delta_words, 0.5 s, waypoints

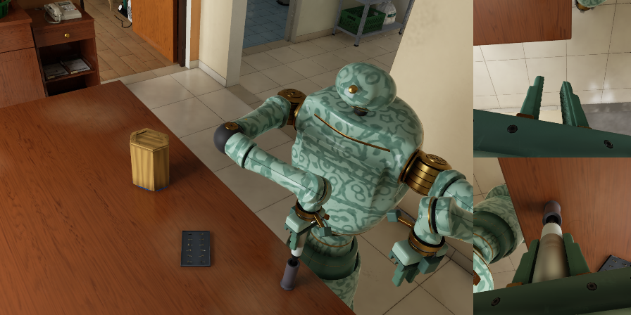R 264 933 806, 0 100 0, -77 0 -64, 31. L 459 791 594, 0 100 0, 94 0 34, 24. Base. Camera 1133, 6 62 78, 100 -9 0

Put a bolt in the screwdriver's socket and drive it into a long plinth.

R left 4 up 88 near 2 tipaway 0 close 31 L right 0 tipaway 0 B500500500
